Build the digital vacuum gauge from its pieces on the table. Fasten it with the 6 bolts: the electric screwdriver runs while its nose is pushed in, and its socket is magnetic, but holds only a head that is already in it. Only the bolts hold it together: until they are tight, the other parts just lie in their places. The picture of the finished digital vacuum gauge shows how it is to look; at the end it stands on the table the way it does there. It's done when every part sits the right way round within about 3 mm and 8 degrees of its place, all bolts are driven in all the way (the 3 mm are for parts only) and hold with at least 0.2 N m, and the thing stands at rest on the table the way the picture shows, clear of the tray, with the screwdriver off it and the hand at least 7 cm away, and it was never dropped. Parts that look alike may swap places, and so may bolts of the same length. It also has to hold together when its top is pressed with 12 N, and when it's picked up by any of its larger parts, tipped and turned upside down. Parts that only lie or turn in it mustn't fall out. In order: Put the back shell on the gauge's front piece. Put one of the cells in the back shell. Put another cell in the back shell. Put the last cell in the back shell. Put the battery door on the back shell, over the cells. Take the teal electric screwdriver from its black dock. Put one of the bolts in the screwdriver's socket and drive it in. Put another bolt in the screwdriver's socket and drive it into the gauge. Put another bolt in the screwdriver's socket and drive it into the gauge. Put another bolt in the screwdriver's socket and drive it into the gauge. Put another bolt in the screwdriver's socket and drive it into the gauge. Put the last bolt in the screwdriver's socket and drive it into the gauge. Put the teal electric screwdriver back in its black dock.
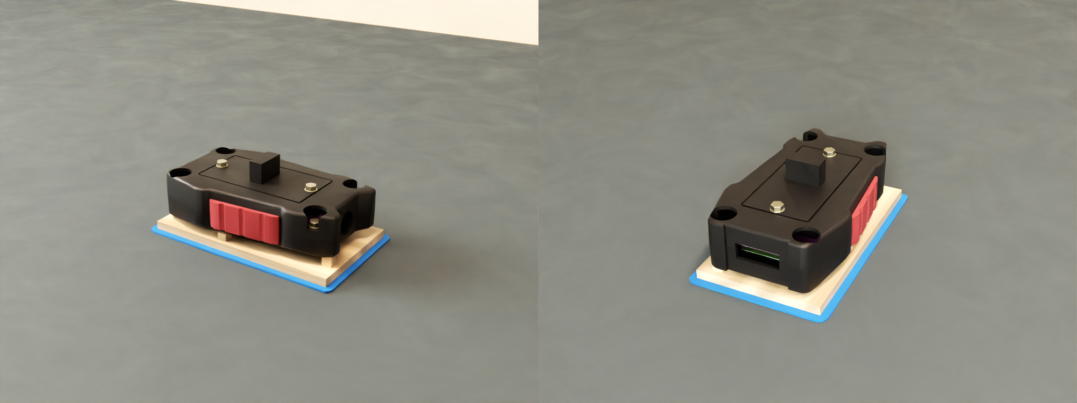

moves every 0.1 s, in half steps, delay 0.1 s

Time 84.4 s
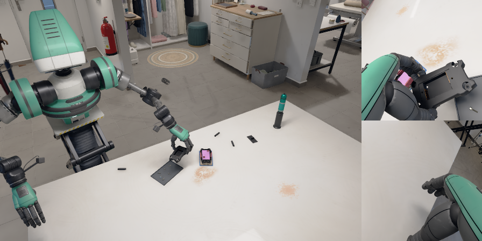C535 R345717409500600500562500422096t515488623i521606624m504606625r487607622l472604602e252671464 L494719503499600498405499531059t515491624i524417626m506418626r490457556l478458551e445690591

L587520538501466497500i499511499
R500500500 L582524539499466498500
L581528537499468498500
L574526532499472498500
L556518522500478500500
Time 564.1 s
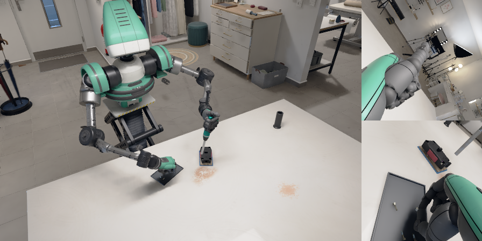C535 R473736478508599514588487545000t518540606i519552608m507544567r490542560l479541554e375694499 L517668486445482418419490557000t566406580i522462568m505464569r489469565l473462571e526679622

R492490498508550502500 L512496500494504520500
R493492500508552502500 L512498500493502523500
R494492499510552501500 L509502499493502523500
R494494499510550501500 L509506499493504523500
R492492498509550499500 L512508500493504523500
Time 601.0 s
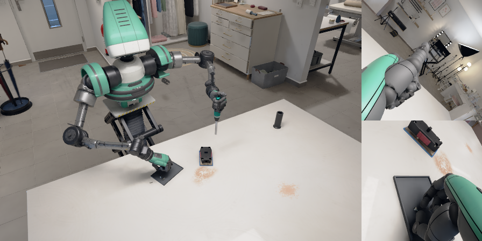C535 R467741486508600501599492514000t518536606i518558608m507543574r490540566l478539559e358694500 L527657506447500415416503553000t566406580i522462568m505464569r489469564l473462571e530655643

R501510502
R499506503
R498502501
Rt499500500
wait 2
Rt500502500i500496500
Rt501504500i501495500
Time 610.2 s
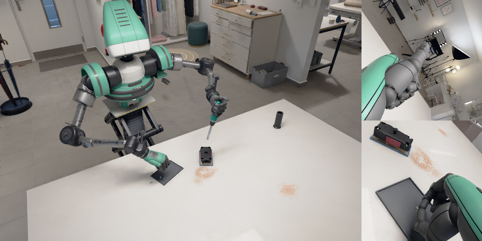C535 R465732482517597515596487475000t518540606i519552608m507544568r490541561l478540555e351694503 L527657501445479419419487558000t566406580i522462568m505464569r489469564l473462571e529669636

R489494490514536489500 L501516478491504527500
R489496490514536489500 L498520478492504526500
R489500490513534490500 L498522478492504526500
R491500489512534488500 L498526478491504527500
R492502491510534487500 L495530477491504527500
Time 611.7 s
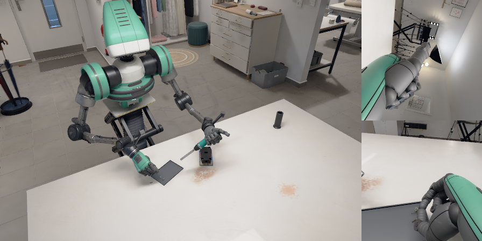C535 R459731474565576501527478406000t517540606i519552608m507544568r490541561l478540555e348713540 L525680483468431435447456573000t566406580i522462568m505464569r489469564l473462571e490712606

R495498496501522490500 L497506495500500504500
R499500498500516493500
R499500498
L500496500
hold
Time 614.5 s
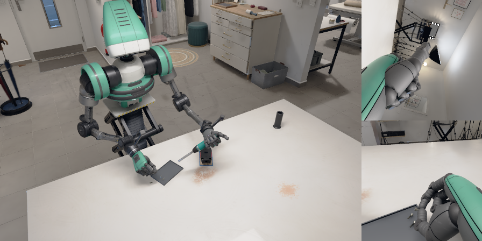C535 R458731473569572491512477403000t517540606i520552608m507544568r490541561l478540555e352716549 L525682482470430435449455573000t566406580i522462568m505464569r489469564l473462571e489712606

hold
hold
hold
hold
hold
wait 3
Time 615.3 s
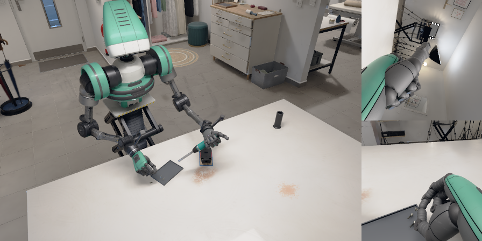C535 R458731473569572491512477403000t518540606i519552608m507544568r490541561l478540555e352716549 L525682482470430435449455573000t566406580i522462568m505464569r489469564l473462571e489712606

hold
hold
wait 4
Rt500502500
hold
hold
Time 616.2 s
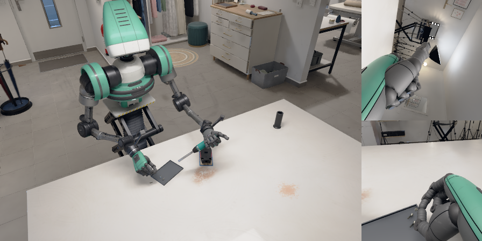C535 R458731473569572491512477403000t518540606i519552608m507544568r490541561l478540555e352716549 L525682482470430435449455573000t566406580i522462568m505464569r489469564l473462571e489712606

Rt500502499
hold
hold
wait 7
R497500499i500498499
R489506497t500501500i500499500
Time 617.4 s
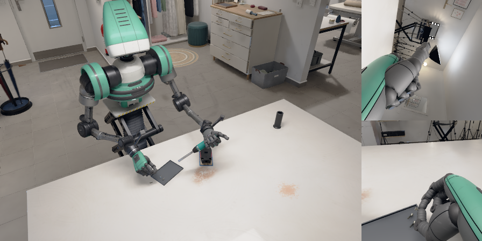C535 R458731473569572491512477403000t518540606i519552608m507544568r490541561l478540555e352716549 L525682482470430435449455573000t566406580i522462568m505464569r489469564l473462571e489712606

R478510495t500499500i500501500 L501496502500500500500
R469504491t500498500i500502500 L502484508503500493500
R463494483t500497500i500503500 L505470516505498485500
R455480473t500497500i499505500m500500502r500500502l500500502 L510450527509496476500
R450470465m500499504r500499503l501499502 L510440536512494469500
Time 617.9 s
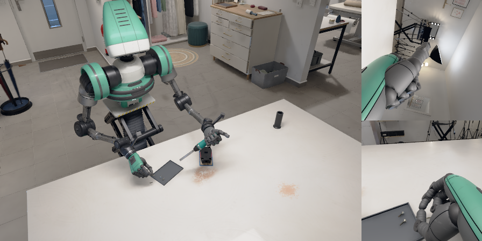C535 R452731470569572491512477403000t518538607i519555608m507544568r490541561l478540555e345714547 L526678484466434434445457572000t566406580i522462568m505464569r489469564l473462571e495710610

R450464465m499499505r500499503l501499504 L510436539511494465500
R455464469r500500502 L505442539511494465500
R465472477m500500502r500500502 L503446536511494465500
R476482484r500500502 L504448533511494465500
R489490493 L505454532511496465500
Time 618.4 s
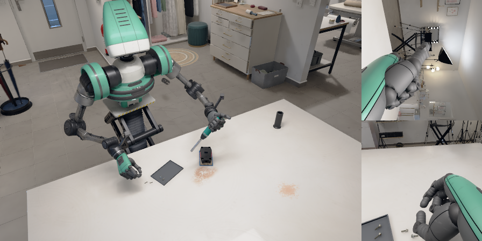C535 R441723462569572491512477403000t517536607i518558608m506543573r490540565l479539559e336708540 L527664493452454425429470564000t566406580i522462568m505464569r489469564l473462571e518692626

R496496498m500500501 L504460533513496464500
L499468533513494464500
L499472533513494464500
L499482529514494466500
L500488526512494467500
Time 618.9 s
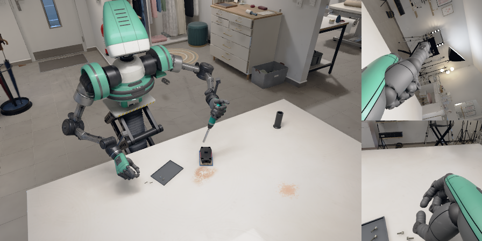C535 R440723462569572491512477403000t518536607i518558608m507543574r490540566l479539559e336708540 L527657500446476420420485558000t566406580i522462568m505464569r489469564l473462571e529669636

L500494523511494468500
L501496521510496470500
L501496516510498478500
L500498512507498484500
hold
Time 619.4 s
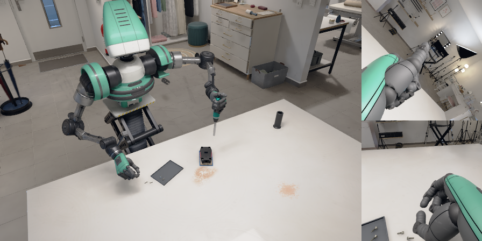C535 R440723462569572491512477403000t518536607i518558608m507543574r490540566l479539559e336708540 L527656506446499416416502554000t566405580i522462568m505464569r489469564l473462571e530654643

hold
hold
hold
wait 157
R500500500501498502500
R503504501501494513500
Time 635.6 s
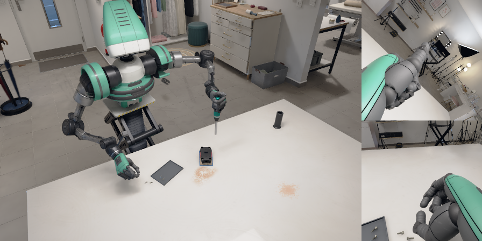C535 R440723462569572491512477403000t518536607i518558608m507543574r490540566l479539559e336708540 L527656506447500415415503553000t566405580i522462568m505464569r489469564l473462571e530654643

R507512503500490531500
R513522506497484549500
R517528508496478559500
R518530510492476564500
R515528509492478564500
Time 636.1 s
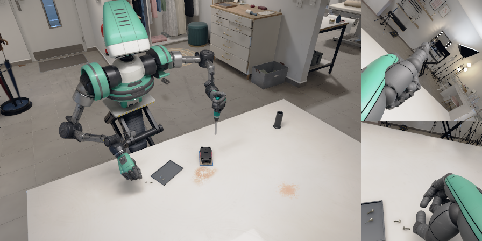C535 R442729463540591497532483407000t518536607i518558608m507543574r490540566l479539559e340704523 L527656506447500415415503553000t566405580i522462568m505464569r489469564l473462571e530654643

R514526508489480558500
R511528507491484546500
R508532505494490525500
R504528502498496508500
hold
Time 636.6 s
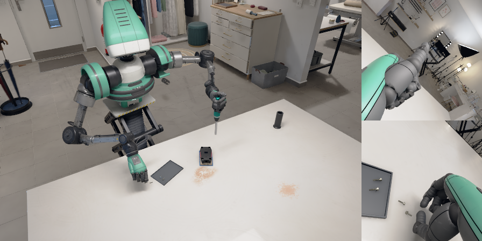C535 R443736465504600493549492413000t518536607i518558608m507543574r490540566l479539559e348704516 L527657506447500415415503553000t566405580i522462568m505464569r489469564l473462571e530654643

R498504501
hold
hold
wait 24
R501504502
R505514504500496500500
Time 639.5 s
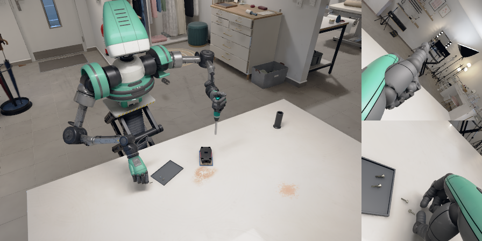C535 R443738465504600493549492413000t518536607i518558608m507543574r490540566l479539559e349704516 L527656506447500415415503553000t566405580i522462568m505464569r489469564l473462571e530654643

R509522506500494500500e502500499
R508520505
R503514501
R497512499
R497508499
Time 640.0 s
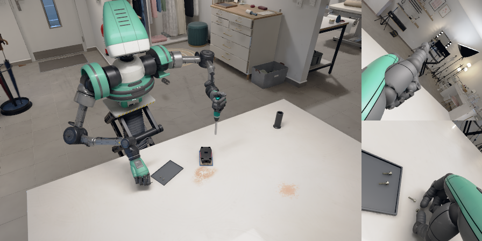C535 R445743465504600493551492415000t518536607i518558608m507543574r490540566l479539559e349704516 L527657506447500415415503553000t566405580i522462568m505464569r489469564l473462571e530654643

R497504499
hold
hold
hold
R500500500
hold
R500502500
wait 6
Rt500502501i501497500
Rt500504500i501495499
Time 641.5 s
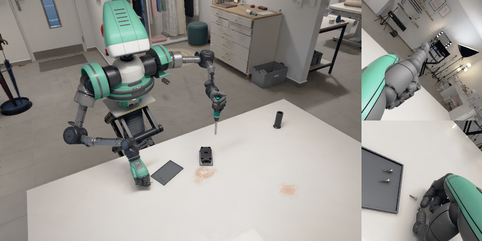C535 R445744465504600493551492415000t518536606i518558608m507543574r490540566l479539559e349704517 L527656506447500415415503553000t566405580i522462568m505464569r489469564l473462571e530654643

R500502500i501495499
Rt500504500i500495500
Rt500498500i499500500
Rt500501499i500499499m500500499r500500499
R500502500t501502498i501498498m500500497r500500497l500501498
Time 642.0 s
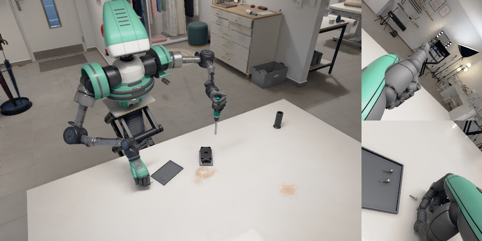C535 R445744465504600493551492414000t517539606i519553608m507543574r490540566l479539559e349704517 L527656506447500415415503553000t566405580i522462568m505464569r489469564l473462571e530654643

Rl500500497
Rt501503499i501497499m500500497r500500497
Ri500497499m500500497r500500497l500500498
Rm500500497r500501498l500501498
Rr500501498
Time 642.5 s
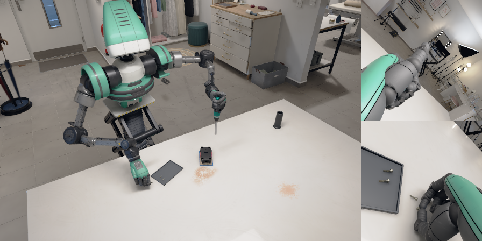C535 R445744465504600493551492414000t518540605i519553607m507543569r490540561l479540555e349705517 L527656506447500415415503553000t566405580i522462568m505464569r489469564l473462571e530654643

Rm500501498l500501499
hold
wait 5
R498492501l500500499
R498482501t500502500m500500499r499501499
R498478501r499501498
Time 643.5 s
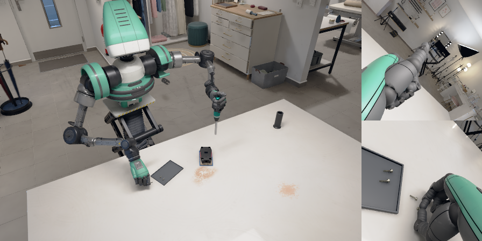C535 R445743466504600493551492414000t518540605i519552607m507544567r490541560l478540554e348704516 L527656506447500415415503553000t566405580i522462568m505464569r489469564l473462571e530654643

R497478499m500500499
R497486499t500501499
hold
Rt500501500m500500501r500500501
hold
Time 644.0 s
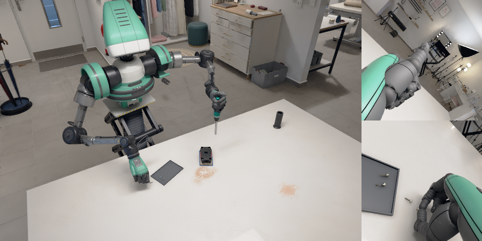C535 R444739465504600493551492414000t518539606i519552608m507544566r490542558l478540553e348704516 L527656506447500415415503553000t566405580i522462568m505464569r489469564l473462571e530654643

Ri500498499l501500501
hold
Rm500500501r500500501
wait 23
Ri501497498
hold
hold
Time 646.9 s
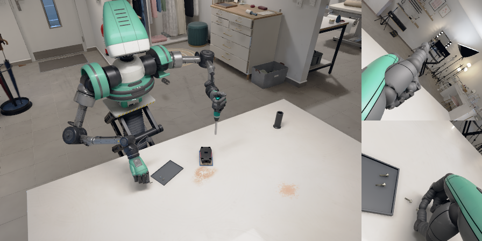C535 R444739465504600493551492414000t518539606i519552608m507544568r490542560l479540554e348704516 L527656506447500415415503553000t566405580i522462568m505464569r489469564l473462571e530654643

hold
hold
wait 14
R501496502501500497500 L501500497501500502500
R502490503501502494500 L501500494498502508500
R505484504503506489500 L502500487496504517500
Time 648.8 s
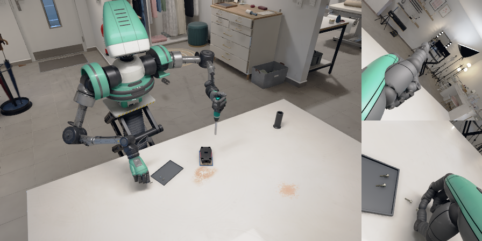C535 R445739466506600493551491414000t518539606i520552608m507544568r490542560l479540554e348704516 L527656505446498416416502554000t566405580i522462568m505464569r489469564l473462571e530655642

R508478505506508482500 L500500481493504523500
R509476506506510480500 L501502478491506527500
R510478508507510477500 L501506478490506530500
R511482510507510477500 L501512478489506532500
R513484510506512475500 L499512475489504532500
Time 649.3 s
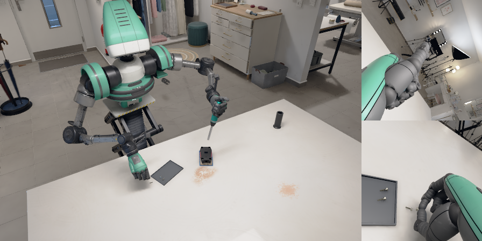C535 R448733467523597497541488410000t518539606i520552608m507544568r490542560l479540554e347705520 L527657500445477420420486558000t566405580i522462568m505464569r489469564l473462571e529668636

R513490510506512475500 L499520472491504531500
R512496509506510475500 L499520472489504532500
R511500507504510476500 L498530473489506532500
R510500508504512476500e494510529 L498534473489506532500
R512500512503512475500 L495542473491504531500e422594449
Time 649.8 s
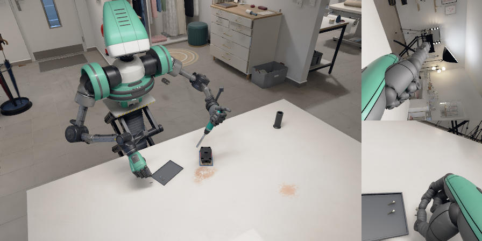C535 R452732470543590499529485405000t518539606i520552608m507544568r490542560l479540554e346709527 L527663493451455425430470564000t566405580i522462568m505464569r489469564l473462571e516694625

R513498510501512476500 L491546470491504531500e418580447
R515498512501510476500 L489552467489504532500e414566445
R513496510501510476500 L491552466489504532500
R511496510501510476500 L490550469490504530500
R511496510501512476500 L490544473491504527500
